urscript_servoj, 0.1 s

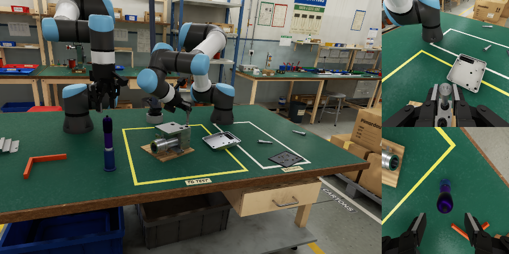R joints 1 -4 106 102 90 -44, 511 -281 264, 0 0 -100, 71 -71 0, 58. L joints 38 36 66 47 105 -9, 407 57 208, -46 70 -54, 83 55 1, 19. Camera 1445 -292 544, -88 32 -36, 32 95 7
servoj([0.0113, -0.0732, 1.8579, 1.7838, 1.5697, -0.7728]) # right
rq_move(81) # right
servoj([0.6682, 0.6303, 1.1606, 0.8173, 1.8399, -0.1657]) # left
rq_move(199) # left

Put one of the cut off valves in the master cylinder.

servoj([0.6666, 0.6350, 1.1632, 0.8308, 1.8360, -0.1587]) # left
rq_move(254) # left
